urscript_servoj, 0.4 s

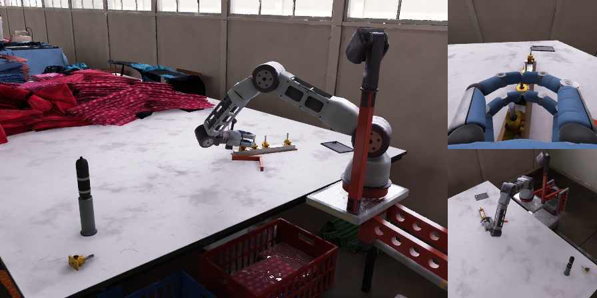R joints -24 60 81 -56 100 -123, 873 25 73, -15 -97 -20, -99 15 2, 0, tips 18 -8 130, 18 7 130, -18 10 131, -18 -10 132. Torso joints 297. Base. Camera -363 1299 635, 70 -63 -33, -66 -75 2
servoj([-0.4183, 1.0505, 1.4183, -0.9780, 1.7432, -2.1552])
rq_move(255)
set_thumb([0.018, -0.008, 0.130])
set_index([0.018, 0.007, 0.130])
set_middle([-0.018, 0.010, 0.131])
set_ring([-0.018, -0.010, 0.132])
set_torso([0.297])
set_base([0.000, 0.000, 0.0000])

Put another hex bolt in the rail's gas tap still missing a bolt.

servoj([-0.4196, 1.0520, 1.4244, -0.9755, 1.7391, -2.1480])
set_thumb([0.018, -0.007, 0.130])
set_middle([-0.018, 0.006, 0.129])
set_ring([-0.018, -0.006, 0.129])
